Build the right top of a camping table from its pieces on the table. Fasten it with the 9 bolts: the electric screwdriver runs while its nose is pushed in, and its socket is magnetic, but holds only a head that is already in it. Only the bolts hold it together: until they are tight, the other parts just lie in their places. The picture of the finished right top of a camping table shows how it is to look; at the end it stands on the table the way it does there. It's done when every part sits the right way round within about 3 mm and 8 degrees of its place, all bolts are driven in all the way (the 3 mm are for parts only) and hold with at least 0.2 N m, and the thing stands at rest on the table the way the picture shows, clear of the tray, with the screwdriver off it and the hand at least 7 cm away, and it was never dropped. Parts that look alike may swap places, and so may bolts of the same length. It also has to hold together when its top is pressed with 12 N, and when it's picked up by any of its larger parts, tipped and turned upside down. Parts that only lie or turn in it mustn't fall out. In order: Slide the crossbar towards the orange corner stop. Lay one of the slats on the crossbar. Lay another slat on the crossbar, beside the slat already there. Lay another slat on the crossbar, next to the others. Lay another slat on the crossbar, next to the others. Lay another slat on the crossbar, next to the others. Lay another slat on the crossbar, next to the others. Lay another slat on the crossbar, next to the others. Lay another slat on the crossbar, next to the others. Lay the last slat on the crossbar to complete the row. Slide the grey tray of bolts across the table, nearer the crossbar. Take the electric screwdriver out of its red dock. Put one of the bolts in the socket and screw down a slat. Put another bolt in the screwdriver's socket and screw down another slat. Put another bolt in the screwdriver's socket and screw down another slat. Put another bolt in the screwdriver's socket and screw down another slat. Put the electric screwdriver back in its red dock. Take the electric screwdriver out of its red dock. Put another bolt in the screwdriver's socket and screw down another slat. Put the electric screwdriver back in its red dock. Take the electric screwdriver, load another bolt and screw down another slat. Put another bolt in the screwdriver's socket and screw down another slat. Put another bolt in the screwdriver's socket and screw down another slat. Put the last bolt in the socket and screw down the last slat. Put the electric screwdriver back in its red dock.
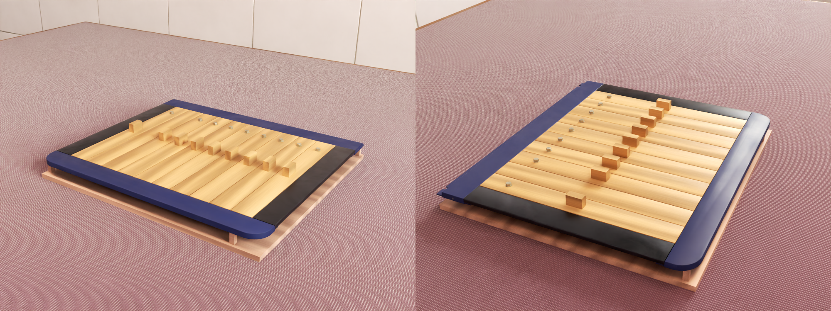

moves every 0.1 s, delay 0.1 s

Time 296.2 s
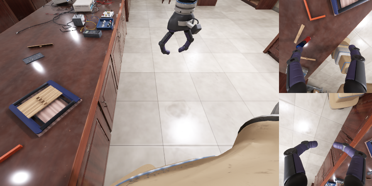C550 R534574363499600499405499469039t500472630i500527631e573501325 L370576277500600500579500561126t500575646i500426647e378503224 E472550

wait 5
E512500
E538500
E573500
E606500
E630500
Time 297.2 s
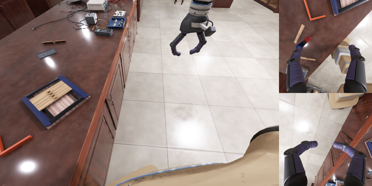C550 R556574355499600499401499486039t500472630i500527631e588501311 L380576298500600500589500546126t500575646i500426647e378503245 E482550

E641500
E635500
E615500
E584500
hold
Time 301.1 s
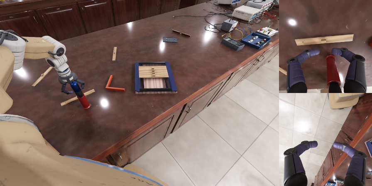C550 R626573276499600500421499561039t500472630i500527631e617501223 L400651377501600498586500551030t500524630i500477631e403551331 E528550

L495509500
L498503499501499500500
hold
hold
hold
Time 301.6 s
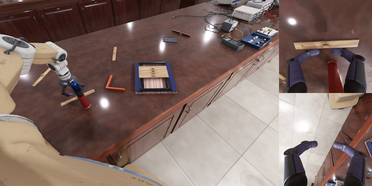C550 R626573276499600500421499561039t500472630i500527631e617501223 L398655377500600499584500554030t500523630i500477631e405556331 E528550

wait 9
L501501498
L501504498
L502510498
L502514498500499500500
L501514498
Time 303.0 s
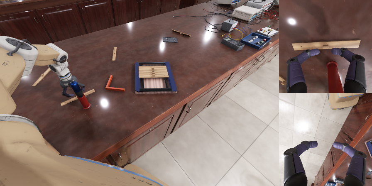C550 R626573276499600500421499561039t500472630i500527631e617501223 L398658377500600499584500554030t500523630i500477631e407558331 E528550

L501512498
L501508498501500500500
L501505498
hold
hold
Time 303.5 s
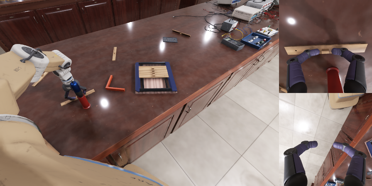C550 R626573276499600500421499561039t500472630i500527631e617501223 L399664377500600499584500555029t500523630i500477630e411564331 E528550

hold
Lt500494500i500504500
Lt500491500
Li500504500
Lt500499501i500504501
L500499498t500500501i500504501
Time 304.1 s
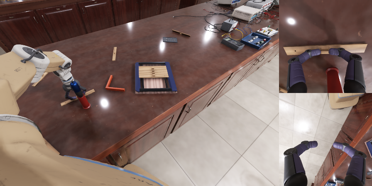C550 R626574276499600500421499561039t500472630i500527631e617501223 L399664378501600500584500555018t500515629i500481630e411564331 E528550

Lt500499501i500504501
Lt500502500i500501500
Lt500495496i500511494
Lt500489492i500519488
Lt500488492i500520487
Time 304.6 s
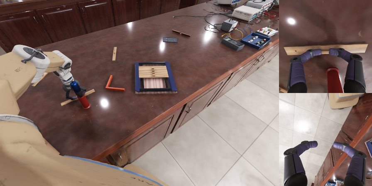C550 R626573276499600500421499561039t500472630i500527631e617501223 L399665378500600500584500555013t500515628i500485629e411564332 E528550

Lt500488494i500519490
Li500518490
Lt500489495
Lt500490495i500517491
Lt500491495i500516492
Lt500492496i500515493
Li500514493
Lt500493496i500513493
Li500512494
Lt500493497
hold
hold
Lt500494497i500511495
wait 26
L501497498
L501495498
L500489498
L500483498
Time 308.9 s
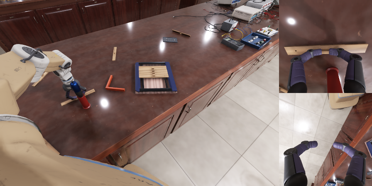C550 R626573276499600500421499561039t500472630i500527631e617501223 L399664377500600500584500555013t500515629i500485630e411564331 E528550

L500474498
L500466498
L500465498i500510495
L500469497
L500476497
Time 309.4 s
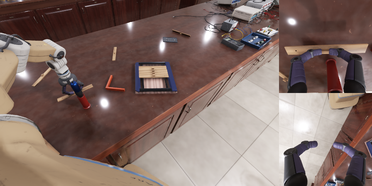C550 R626573276499600500421499561039t500472630i500527631e617501223 L399651378500600500584500555013t500515629i500485630e403553330 E528550

L500482497
L501489498
hold
hold
L500498498
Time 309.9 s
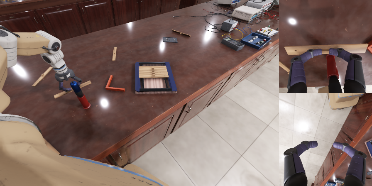C550 R626573276499600500421499561039t500472630i500527631e617501223 L399644377500600500584500555013t500515629i500485630e400548329 E528550

hold
hold
B501500499
B506498497
B513495492
B521491488
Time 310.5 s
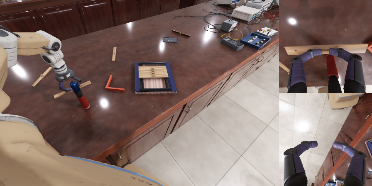C550 R626573276499600500421499561039t500472630i500527631e617501223 L399644377501600500584500555013t500515629i500485630e401548330 E528550

B527488484
B533486480
Lt500495498 B538485477
B541483475
B543482474
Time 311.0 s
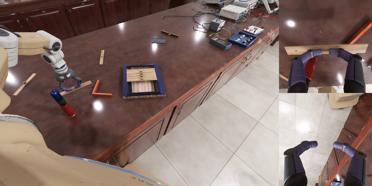C550 R626573276499600500421499561039t500472630i500527631e619501224 L399644378501600500584500555013t500515629i500485630e404548332 E528550

Lt500494497 B542482475
B541483476
B538484477
B534486480
B528488483
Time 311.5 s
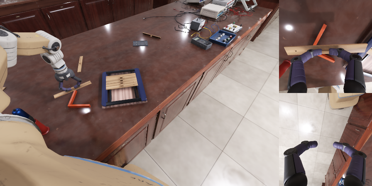C550 R626574276498600500421499561039t500472630i500527631e616501222 L398644377500600499584500555013t500515629i500486630e399548329 E528550

B521492487
B513495492
hold
hold
hold
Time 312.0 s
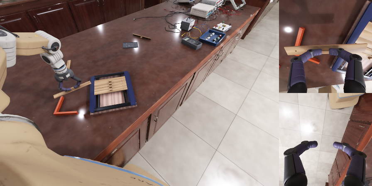C550 R626573276498600500421499561039t500472630i500527631e616501222 L398644377500600500584500555013t500515629i500486630e399548329 E528550

hold
hold
hold
hold
hold
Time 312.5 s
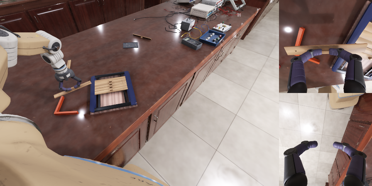C550 R626574276498600500421499561039t500472630i500527631e617501223 L399644377500600499584500555013t500515629i500486630e400548329 E528550

hold
hold
hold
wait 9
L502498498500498500500
L504498498500494500500
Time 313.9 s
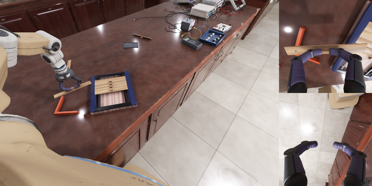C550 R626573276499600500421499561039t500472630i500527631e617501223 L399644377501600500584500555013t500515629i500486630e400548329 E528550

L509498499500488500500
L514498499500482500500
L519499499500476500500
L522499499500470500500
L525499500500466500500
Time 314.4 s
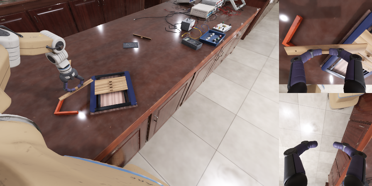C550 R626573276499600500421499561039t500472630i500527631e617501223 L407644377501600500558500581013t500515629i500486630e402549330 E528550

L526499499500464500500
L526499499500464499500
L527499499500463499500
L527499500500463500500
L526499499500463500500
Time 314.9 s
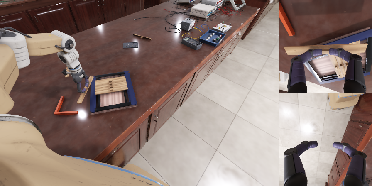C550 R626573276499600500421499561039t500472630i500527631e617501223 L419645378502600500503500600013t500515629i500486630e405551332 E528550

L526499500500463499500
L526499499500463499500
L525499499499466499500
L525498499499466500500
L524498500500466500500
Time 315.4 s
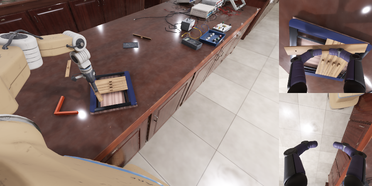C550 R626573276499600500421499561039t500472630i500527631e617501223 L434645379502600501437501578013t500515629i500486630e412555334 E528550

L525499500500465500500
L525500499500464499500
L525499499499464499500
L526499499499464499500
L525500499500465500500
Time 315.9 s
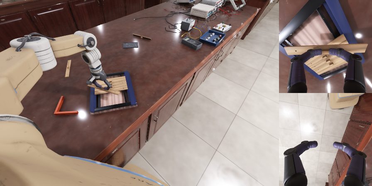C550 R626573276499600500421499561039t500472630i500527631e617501223 L447645380502600501403502524013t500515629i500486630e421559336 E528550

L522504499500469500500
L518508499500474499500
L513512499500480499500
L509516498500487500500
L505515498500494500500
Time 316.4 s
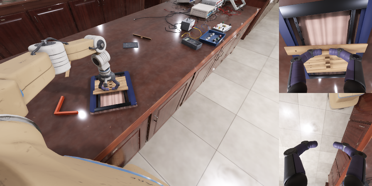C550 R626573276499600500421499561039t500472630i500527631e616501223 L455650381502600501401502483013t500515629i500486630e428562337 E528550

L501513499
L499509499
L500505498501500500500
Li500509495
L499499498
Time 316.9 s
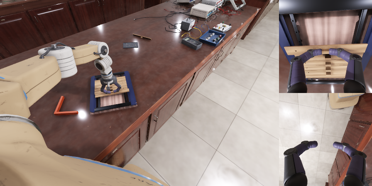C550 R626573276499600500421499561039t500472630i500527631e616501222 L456656381502600501402502480013t500515629i500486630e433566336 E528550

hold
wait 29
L499499498
L499500498
L499501498500500499500
L498502498499499499500
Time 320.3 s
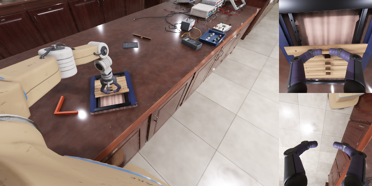C550 R626573276499600500421499561039t500472630i500527631e616501223 L456657381502600502402502480013t500515629i500485630e433566336 E528550

L497502498
L497501498
L497500497
L497499497
L498499497500500501500
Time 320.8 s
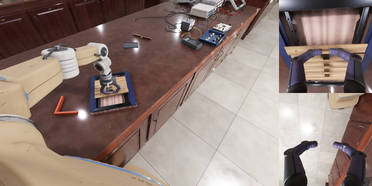C550 R626574276498600500421499561039t500472630i500527631e616501222 L455658381503600501402503479013t500515629i500485630e434566336 E528550

L499500497
L499500498500500502500i500510495
hold
L499499499500500501500
L499499500
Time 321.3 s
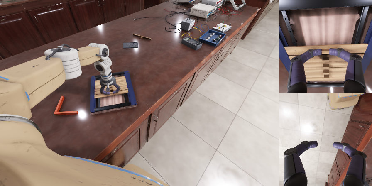C550 R626574276498600500421499561039t500472630i500527631e616501223 L454659381501600500402501479013t500514629i500485630e437567336 E528550

hold
L500499499
hold
hold
Lt500494497
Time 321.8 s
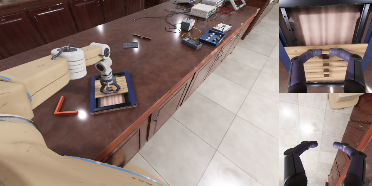C550 R626574276498600500421499561039t500472630i500527631e616501223 L454659382500600500402500479012t500514629i500486630e442566336 E528550

hold
Lt500493497i500511495
Li500510495
Lt500494497
hold
Li500509496
Lt500495497
hold
Lt500495498
Li500508497
hold
hold
hold
Lt500496498i500507497
hold
Li500506497
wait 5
Li500505498
hold
hold
Lt500497499
hold
hold
hold
Lt500498499i500504499
Lt500499500i500501500
Lt500501500i500499500
Lt500503500i500497500
Lt500506500i500495500
Lt500511502i500490501
Lt500511503i500489502
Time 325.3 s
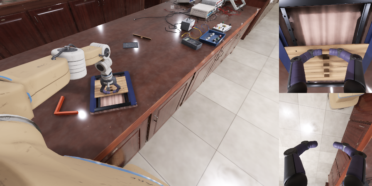C550 R626574276498600500421499561039t500472630i500527631e616501223 L455659382500600500402500479014t500515628i500485629e442567336 E528550

Lt500510503i500490502
Lt500507502i500493501
Li500495501
hold
L499497496t500501501i500500501
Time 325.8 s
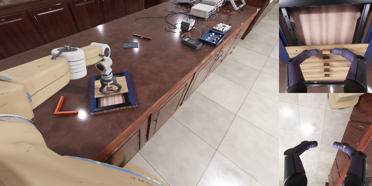C550 R626574276498600500421499561039t500472630i500527631e616501223 L455659382500600500402500479036t500526630i500474630e442566336 E528550

L499494497t500496499i500503499
L499486497t500490497i500510496
L499477497t500487495i500516493
L499476497i500514494
L499480497t500506503i500495504
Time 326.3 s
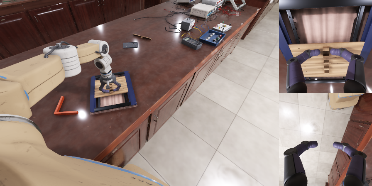C550 R626573276498600500421499561039t500472630i500527631e616501222 L454653382500600501402500479014t500516626i500485626e434563337 E528550

L500488497i500490506
L500494497
hold
hold
hold
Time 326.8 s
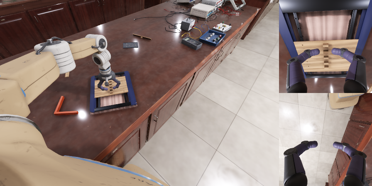C550 R626574276499600500421499561039t500472630i500527631e616501223 L454649382500600500402500479030t500524630i500477631e432562337 E528550

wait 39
L499498493
L498498487
L496498478e476501497
L495498469e468497495
L493499459e464494493
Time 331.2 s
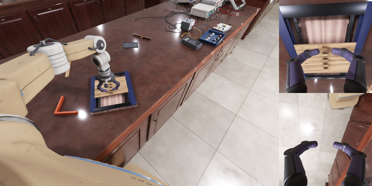C550 R626574276498600500421499561039t500472630i500527631e616501222 L454649378500600501402500479030t500524630i500477631e425562336 E528550

L493499452e465492492
L493499450
L493499450
L494499456
L495499462
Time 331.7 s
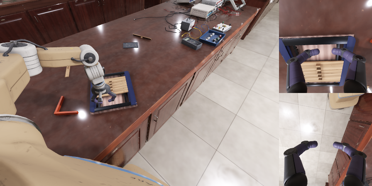C550 R626573276498600500421499561039t500472630i500527631e617501223 L451649355500600501402500479030t500524630i500477631e407560331 E528550

L496499473
L497498482
L499498491
L500499496
hold
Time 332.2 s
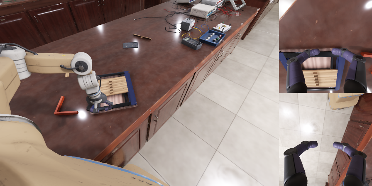C550 R626573276498600500421499561039t500472630i500527631e617501223 L449649342500600501402500479030t500524630i500477631e401560328 E528550

hold
hold
hold
B499500501
B496502510
B490505526
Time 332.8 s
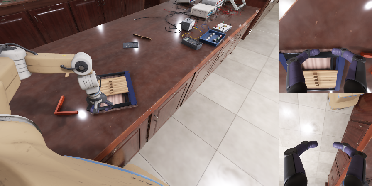C550 R626574276498600500421499561039t500472630i500527631e616501223 L449649342500600500402500479030t500524630i500477631e401560328 E528550

B482509542
B476511555
B472512565
B470513570
B471514569
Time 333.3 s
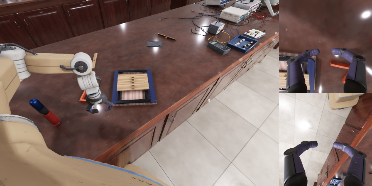C550 R626573276499600500421499561039t500472630i500527631e617501222 L449649342501600500402501479030t500524630i500477631e401560328 E528550

B473513565
B477511555
L501498499 B483508540
B490504523
B495503512
